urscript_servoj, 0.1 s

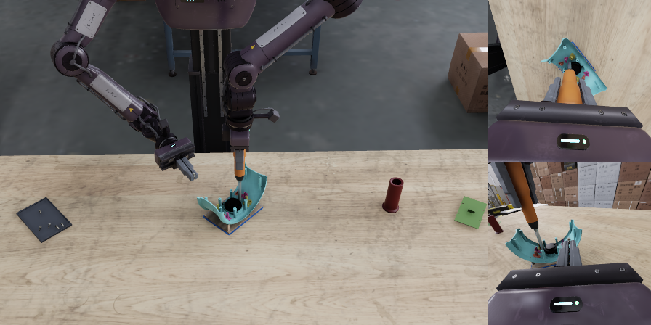R joints 32 35 -119 84 67 -5 -128, 406 -45 107, 81 57 -14, 57 -82 0, 2. L joints 99 21 -127 102 -55 1 79, 429 90 183, 0 -1 -100, 100 0 0, 35. Torso joints 855. Base. Camera 1567 87 1176, -75 1 -66, 1 100 0
servoj([0.5554, 0.6054, -2.0832, 1.4597, 1.1712, -0.0853, -2.2344]) # right
rq_move(251) # right
servoj([1.7260, 0.3740, -2.2081, 1.7853, -0.9623, 0.0236, 1.3716]) # left
rq_move(175) # left
set_torso([0.855])
set_base([0.000, 0.000, 0.0000])

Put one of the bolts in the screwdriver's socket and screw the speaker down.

servoj([0.5563, 0.6058, -2.0831, 1.4603, 1.1702, -0.0858, -2.2342]) # right
rq_move(255) # right
servoj([1.7169, 0.3673, -2.2123, 1.7750, -0.9610, 0.0214, 1.3696]) # left
rq_move(255) # left
set_base([0.000, 0.000, 0.0002])
